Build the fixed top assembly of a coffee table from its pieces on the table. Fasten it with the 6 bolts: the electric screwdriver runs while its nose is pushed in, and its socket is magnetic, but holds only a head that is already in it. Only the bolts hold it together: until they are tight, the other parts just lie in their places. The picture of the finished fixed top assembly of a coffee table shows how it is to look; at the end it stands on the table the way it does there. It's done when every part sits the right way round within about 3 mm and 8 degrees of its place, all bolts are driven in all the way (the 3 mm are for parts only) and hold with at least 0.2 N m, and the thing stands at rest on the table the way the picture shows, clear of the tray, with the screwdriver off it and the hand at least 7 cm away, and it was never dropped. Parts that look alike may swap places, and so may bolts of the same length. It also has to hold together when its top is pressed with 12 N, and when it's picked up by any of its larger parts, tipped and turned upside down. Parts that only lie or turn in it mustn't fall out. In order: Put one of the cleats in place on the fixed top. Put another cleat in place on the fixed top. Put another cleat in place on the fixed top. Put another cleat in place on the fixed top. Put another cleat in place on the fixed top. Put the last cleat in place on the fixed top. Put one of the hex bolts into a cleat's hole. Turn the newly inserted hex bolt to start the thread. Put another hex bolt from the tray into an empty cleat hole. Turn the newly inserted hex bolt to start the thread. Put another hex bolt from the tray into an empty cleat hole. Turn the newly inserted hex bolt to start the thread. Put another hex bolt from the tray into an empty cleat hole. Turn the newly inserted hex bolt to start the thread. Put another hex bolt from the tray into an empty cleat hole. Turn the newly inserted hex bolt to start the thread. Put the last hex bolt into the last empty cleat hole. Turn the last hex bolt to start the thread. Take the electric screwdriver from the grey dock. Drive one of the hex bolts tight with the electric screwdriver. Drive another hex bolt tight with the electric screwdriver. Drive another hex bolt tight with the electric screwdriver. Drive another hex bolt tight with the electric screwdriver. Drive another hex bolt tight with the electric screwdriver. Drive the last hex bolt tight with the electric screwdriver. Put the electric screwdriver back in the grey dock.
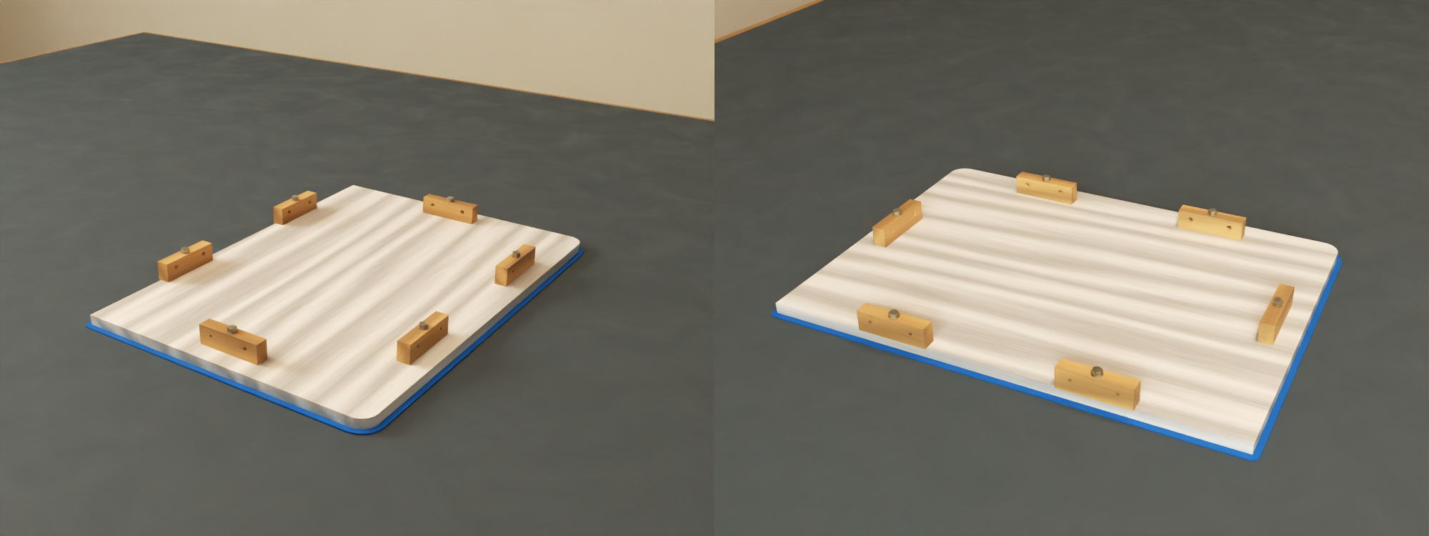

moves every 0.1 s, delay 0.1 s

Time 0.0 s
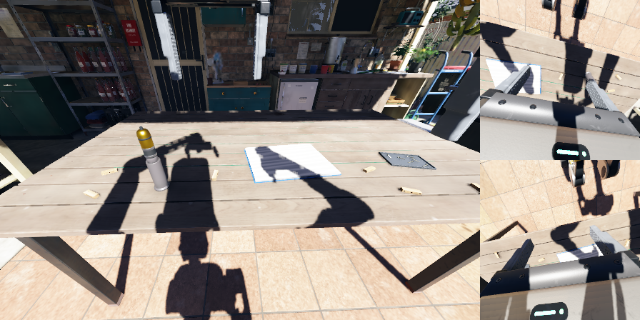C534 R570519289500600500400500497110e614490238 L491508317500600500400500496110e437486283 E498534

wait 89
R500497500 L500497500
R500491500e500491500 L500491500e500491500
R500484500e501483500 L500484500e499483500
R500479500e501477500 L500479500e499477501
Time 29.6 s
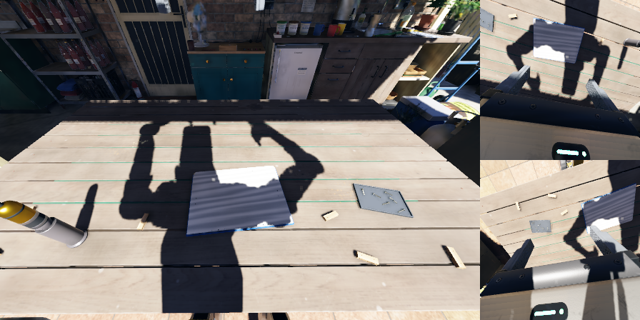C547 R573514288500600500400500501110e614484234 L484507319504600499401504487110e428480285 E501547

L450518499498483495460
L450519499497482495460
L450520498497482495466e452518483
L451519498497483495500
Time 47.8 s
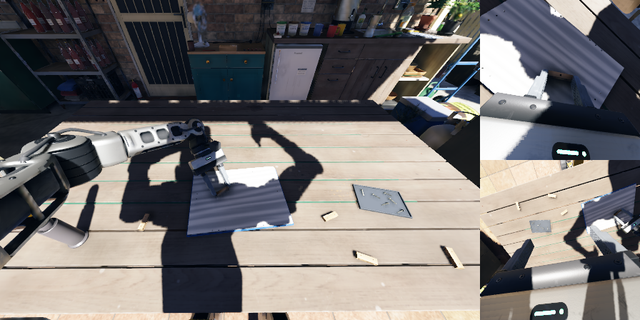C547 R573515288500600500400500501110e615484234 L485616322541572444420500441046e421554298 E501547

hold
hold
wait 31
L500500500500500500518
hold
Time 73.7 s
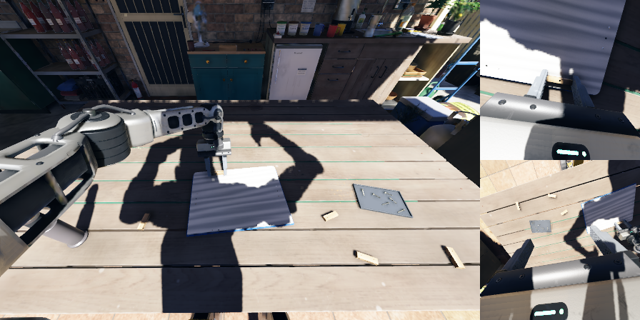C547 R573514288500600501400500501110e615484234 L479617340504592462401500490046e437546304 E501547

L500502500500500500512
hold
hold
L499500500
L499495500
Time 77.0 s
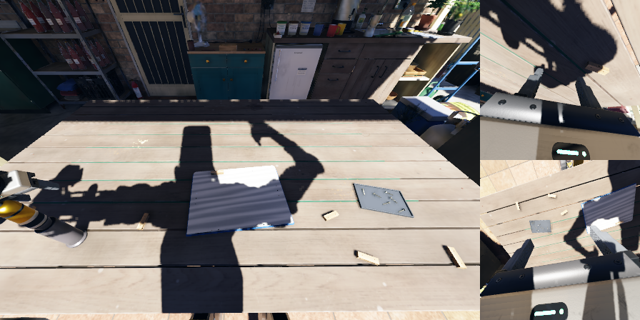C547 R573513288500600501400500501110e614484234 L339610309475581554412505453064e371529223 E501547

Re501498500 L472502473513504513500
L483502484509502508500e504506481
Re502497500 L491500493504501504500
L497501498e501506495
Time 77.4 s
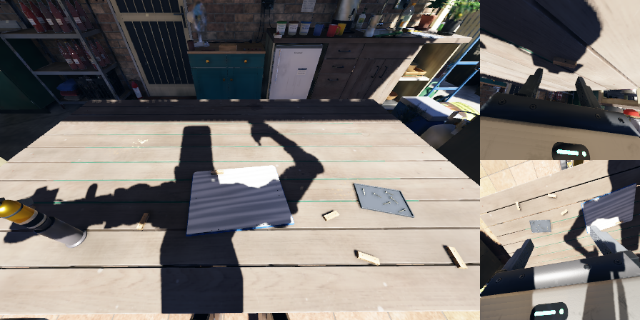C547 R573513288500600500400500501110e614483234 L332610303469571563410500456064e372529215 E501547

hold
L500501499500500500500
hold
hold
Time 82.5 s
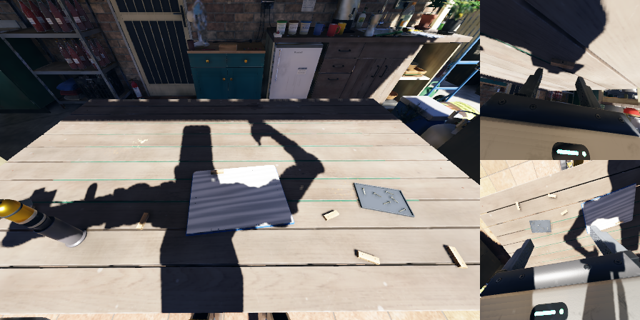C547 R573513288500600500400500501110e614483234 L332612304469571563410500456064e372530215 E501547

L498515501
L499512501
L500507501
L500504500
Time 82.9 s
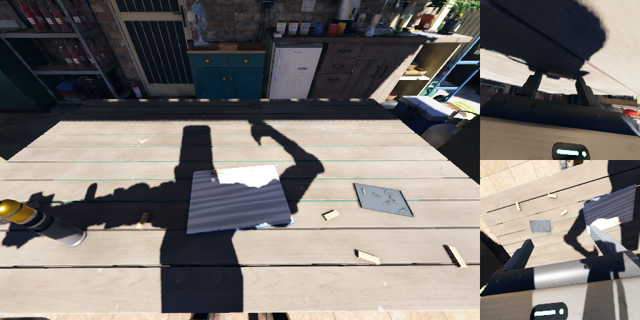C547 R573513288500600500400500501110e614483234 L331617304468571563411500455064e371533217 E501547

L500503500500500500488
L500503500
L501503500500500500494
L501504500
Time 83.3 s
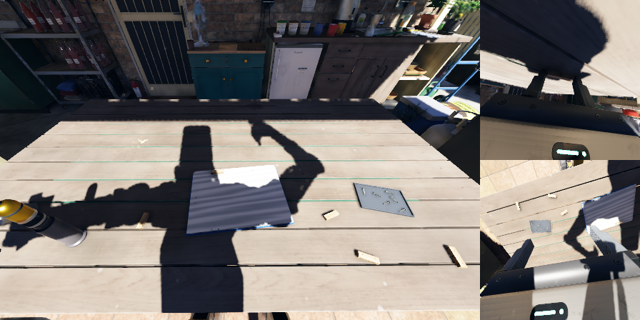C547 R573513288500600501400500501110e614483234 L331617304468571563411500455047e371534217 E501547

L501504500500500500497
L500504500499500500490
hold
hold
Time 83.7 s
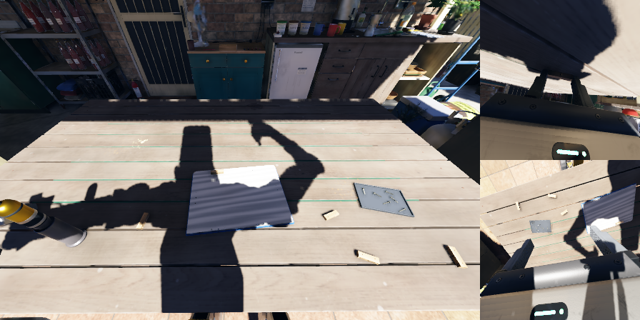C547 R573513288500600501400500501110e614483234 L331617304468570563411500455046e371534217 E501547

hold
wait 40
L501501500499500499500
L503494502498500498500
L509487506495500497500
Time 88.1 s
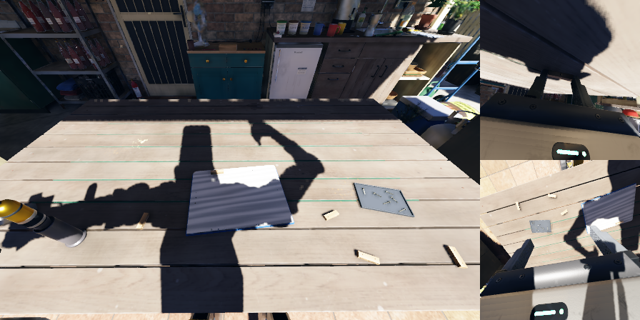C547 R573513288500600500400500501110e614483234 L332615304469573562411501455046e372532217 E501547

L520488514489499493500
L531493522483498488500
L539495528479498485500
L542494530476497483500
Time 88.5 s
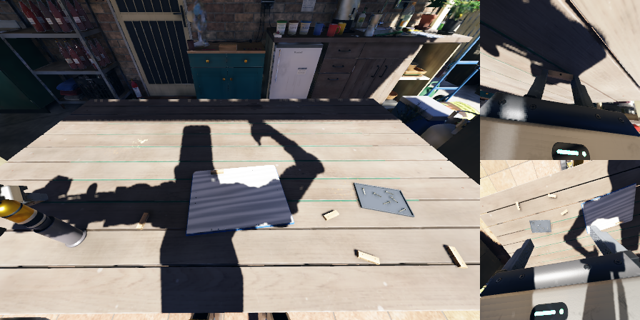C547 R573513288500600501400500501110e614483234 L346612314483590539413505451046e370530227 E501547

L542494531475497483500
L543493529476497485500
L546492523479498488500e511502554
L548492515484499492500
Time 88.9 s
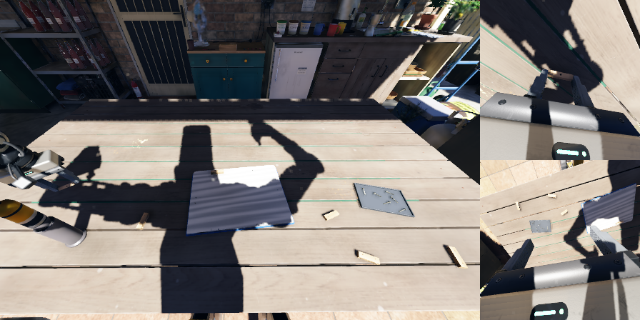C547 R573513288500600500400500501110e614483234 L363609325501600510416506447046e373533252 E501547

L549493507490501497500
L549493501495502500500
L550492499497502502500
L552492499497502502500
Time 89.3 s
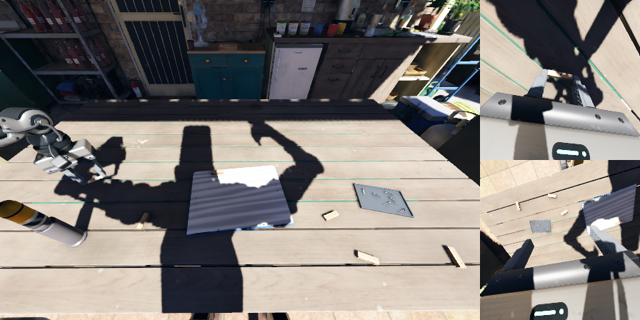C547 R573513288500600500400500501110e614484234 L388606327502600498414501448046e375533258 E501547

L553493499497502501500e506495515
L553493499498502501500
L553494498497503501500
L552497497496502500500
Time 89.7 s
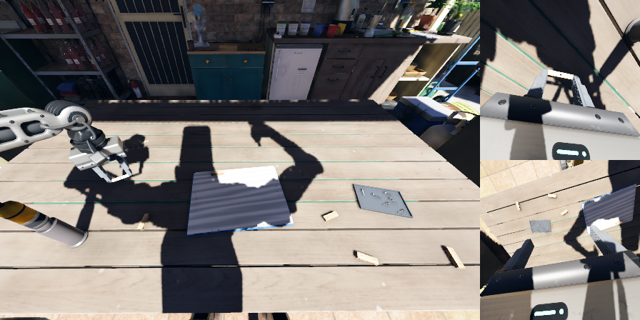C547 R573514288500600500400500501110e614484234 L411604326500600494413497452046e378532266 E501547

L552499498494500497500
L552503498491499494500e519501530
L553507497489498492500
L553509497488497490500
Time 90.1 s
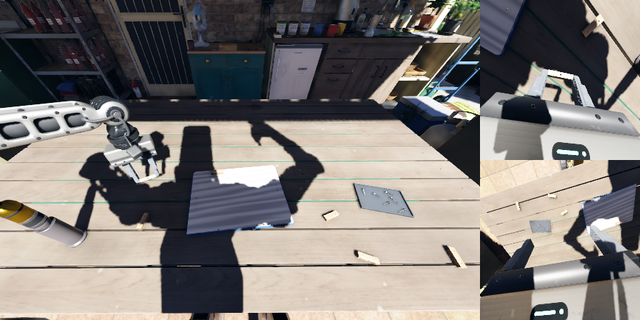C547 R573512288500600500400500501110e614483234 L434603325509598480413498450046e386531279 E501547

L553510497487496489500
L552510497486496490500
L552509497487497490500
L551508497487497490500
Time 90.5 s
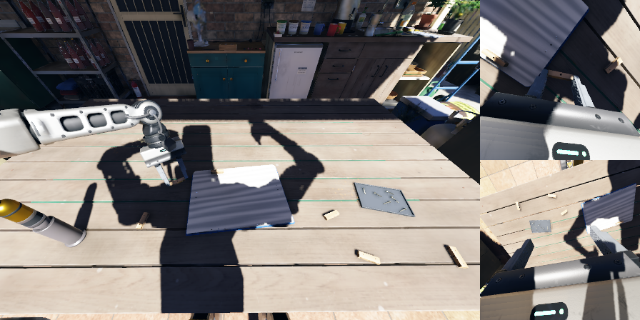C547 R573512288500600501400500501110e614483234 L455607324523590464416500446046e399538290 E501547

L550508496486496490500
L550508496487496491500e534517517
L549508496488497491500
L542507497489498492500
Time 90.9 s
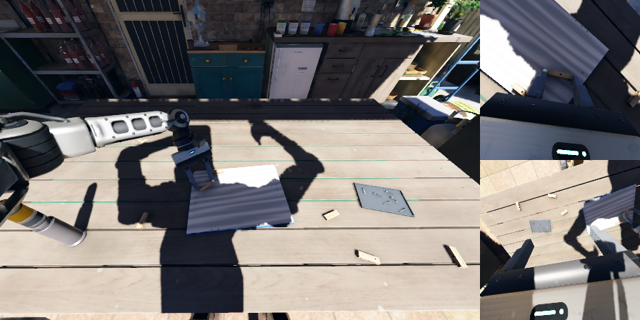C547 R573513288500600501400500501110e614483234 L477611323537577448419500442046e414547298 E501547

L528505498493498495500
L514504499496499498500
L505506499
L501508500500500499500
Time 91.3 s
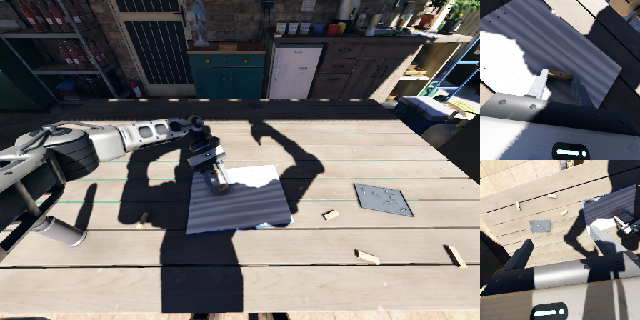C547 R573513288500600501400500501110e614483234 L485613322541571443420499441046e421551299 E501547

L499507500
L499504500
hold
hold
hold
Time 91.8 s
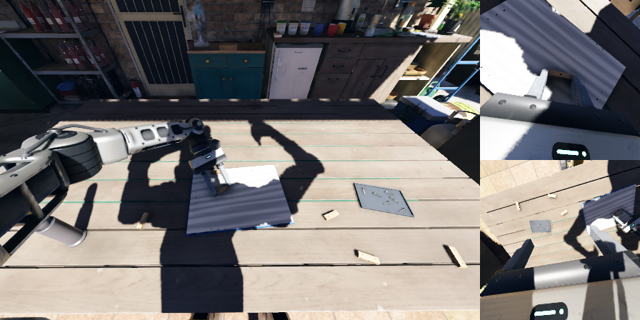C547 R573513288500600501400500501110e614483234 L485615322542570443419500441046e421552299 E501547

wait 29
L500502500501500501518
hold
hold
L500502500500500500500
hold
L501501500501500501500
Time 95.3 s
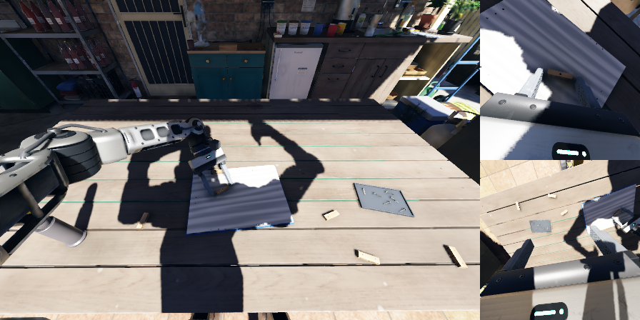C547 R573513288500600501400500501110e614483234 L484615322542571443419500441064e421552299 E501547

L501500500504500503500
L501498500510500508500
L500495500517500513500
L500491500523500516500
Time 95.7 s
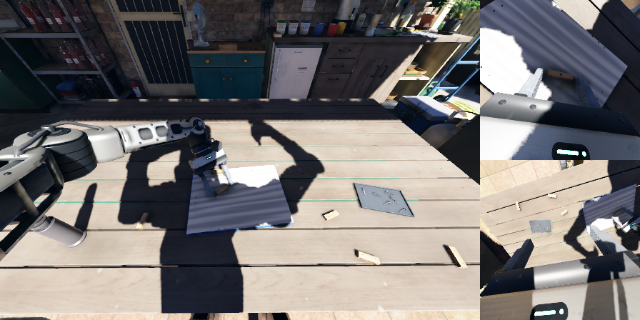C547 R573513288500600500400500501110e614483234 L485614322535580451419499441064e417547299 E501547

L500490500526500518500
L501490500525500519500
L501491499523500518500e512468507
Re500500500 L501493499518500513500
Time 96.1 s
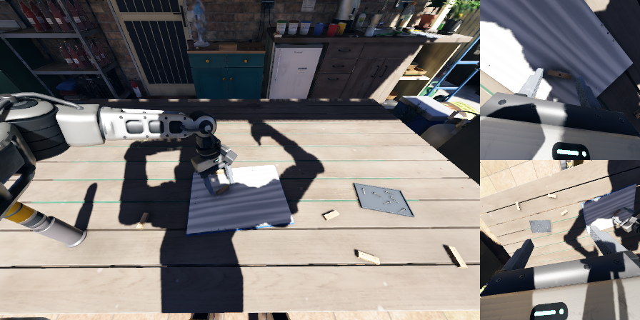C547 R573513288500600500400500501110e614483234 L485611322510598485419499441064e418533302 E501547

L501496500511500507500e509486504
L499499500505499504500
hold
hold
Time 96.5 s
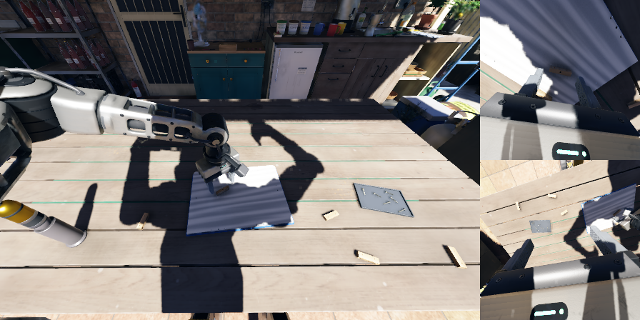C547 R573513288500600500400500501110e614483234 L485609322500600500420500440064e421529303 E501547

hold
hold
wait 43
L500502500
L500505499500501500500
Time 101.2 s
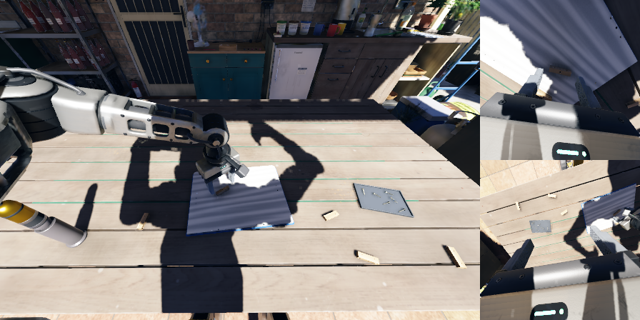C547 R573513288500600500400500501110e614484234 L485609322500600500420500440064e421529303 E501547

L500510499
L500515499500501500500
L500517499500501500500
L500512500500501500500
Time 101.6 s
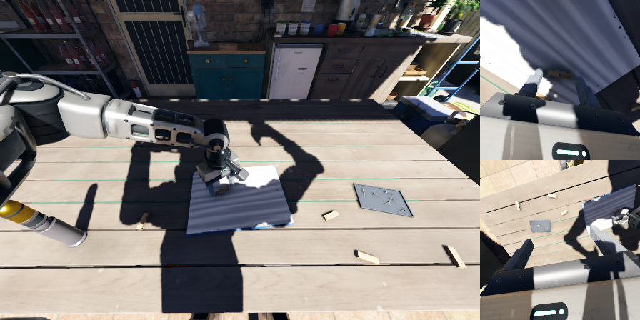C547 R573513288500600500400500501110e614484234 L485615321500600500419499442064e421533303 E501547

L501506500
L501504500
L500503500500500500488
L500503500
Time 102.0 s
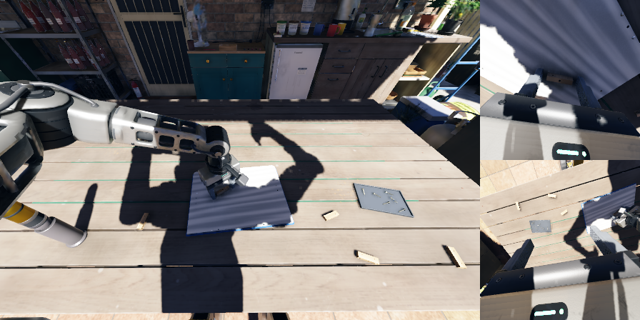C547 R573513288500600501400500501110e614484234 L485617321500600500419500442064e422534303 E501547

L500503500500500500491
hold
L500503499499500500490
hold
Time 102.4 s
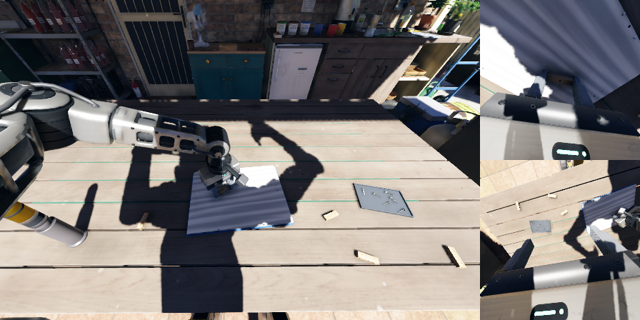C547 R573513288500600501400500501110e614484234 L485617322500600500418500442047e422534303 E501547

hold
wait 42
L501498500500501500500
L503491502500502500500
L511487510500506500500
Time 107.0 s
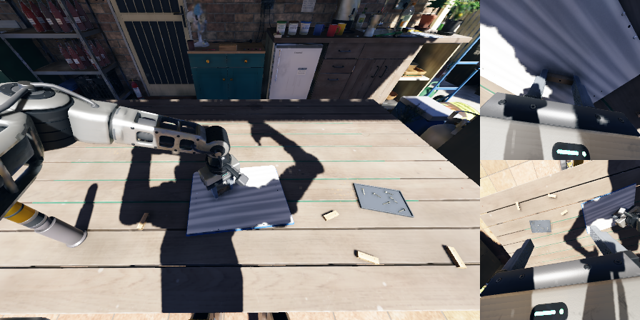C547 R573513288500600500400500501110e614484234 L485617322500600500418500443046e422533303 E501547

L522490520500512500500
L532495529499518501500
L538496534500521500500
L538497534500521500500
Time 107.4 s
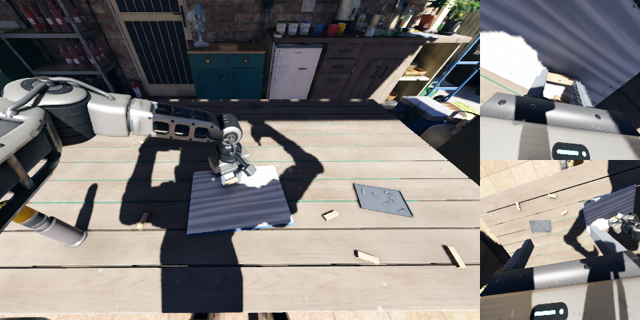C547 R573513288500600500400500501110e614483234 L498613333499600499406499465046e437534306 E501547

L536499532500520500500
L529502524501516499500
L517504515501509499500
L507505508501504500500
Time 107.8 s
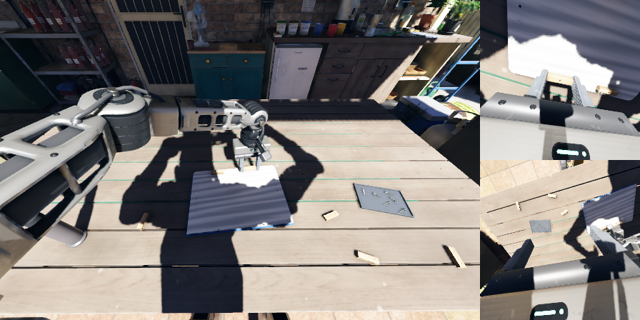C547 R573513288500600501400500501110e614483234 L510613344500600499401500487046e453538305 E501547

L503505503
L501504500
hold
hold
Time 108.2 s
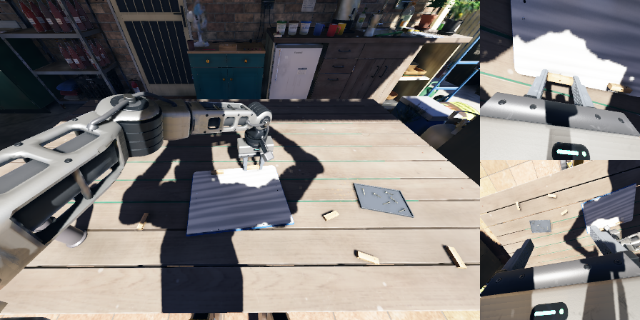C547 R573513288500600500400500501110e614484234 L511615345500600499401499489046e455539305 E501547

hold
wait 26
L500502501
L500504501
L500504500
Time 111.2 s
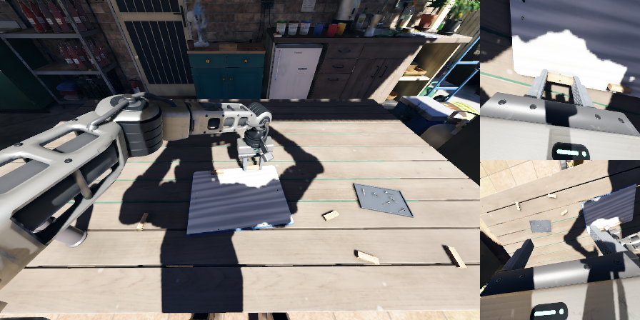C547 R573513288500600500400500501110e614484234 L511615345500600499401499489046e456540305 E501547

L500503500
L500503500
hold
L500502500
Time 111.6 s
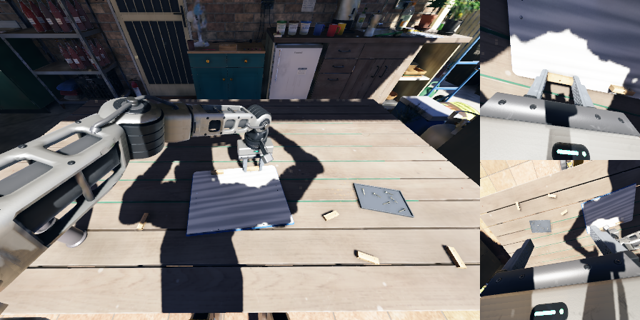C547 R573513288500600500400500501110e614484234 L511617345500600499401499488046e456541305 E501547

hold
L499502500
hold
L500502500
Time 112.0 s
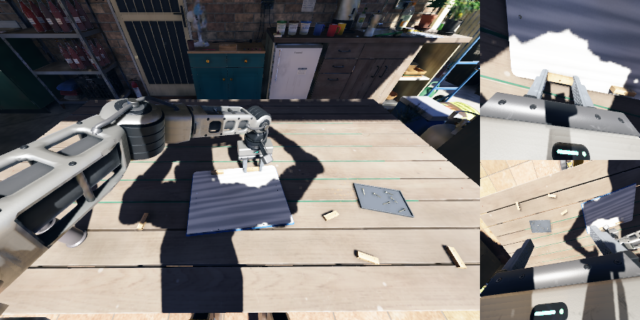C547 R573513288500600500400500501110e614484234 L511617345500600499401500489046e456541305 E501547

L500503500
hold
hold
hold
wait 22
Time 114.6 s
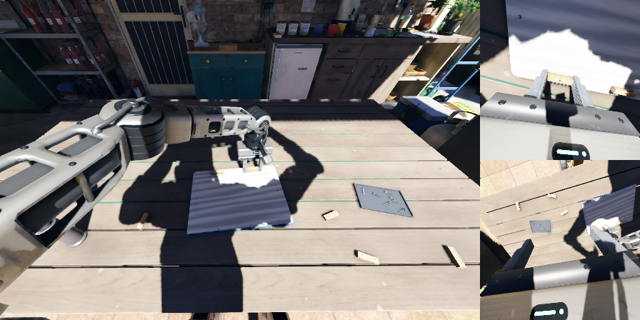C547 R573513288500600501400500501110e614484234 L511617345500600499401500489046e456541305 E501547

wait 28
L500503500500500500514
L500503500500500500512
hold
hold
L499499500
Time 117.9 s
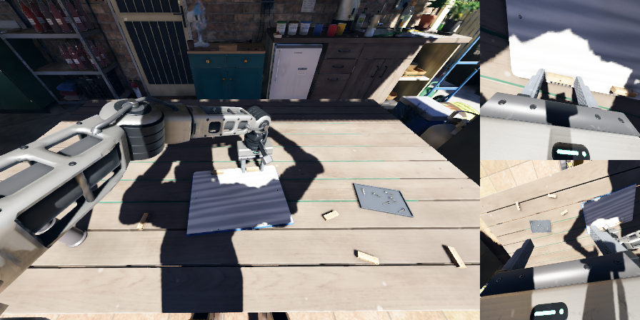C547 R573513288500600501400500501110e614484234 L511617345500600500401500489058e456541305 E501547

L499493500
L496484499500499500500
L491476496500496500500
L481479489499491500500
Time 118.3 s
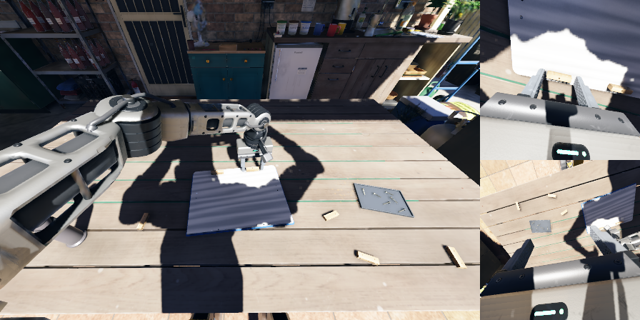C547 R573513288500600500400500501110e614484234 L509611344500600500401500486058e451537306 E501547

L470490482499485500500
L461498478500481500500
L456499475500479500500
L453498473500478500500
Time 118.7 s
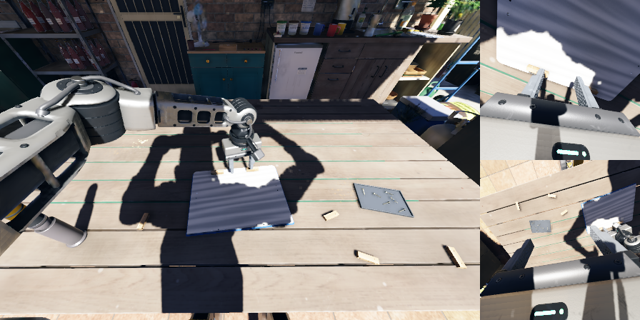C547 R573513288500600500400500501110e614484234 L496608336500600500407500464058e431532305 E501547

L452498472499477500500e450488487
Re499501500 L452499473499477501506
L453502474500478501500
L453503473500478501500e456495477
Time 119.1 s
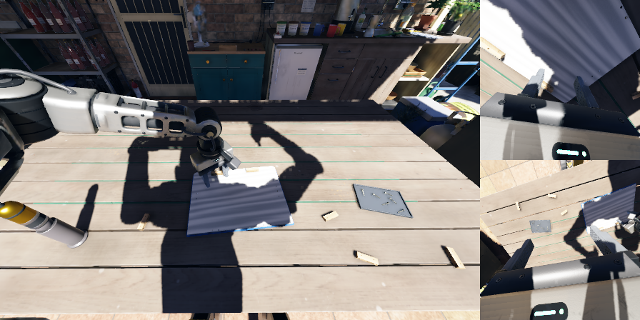C547 R573513288500600500400500501110e614484234 L475607324500600500424500435064e410528298 E501547

Re500499500 L454500473499478500500
L454501473499478500500e458497469
Re499503500 L454500473500478500500
L454499474500478500500e462498459
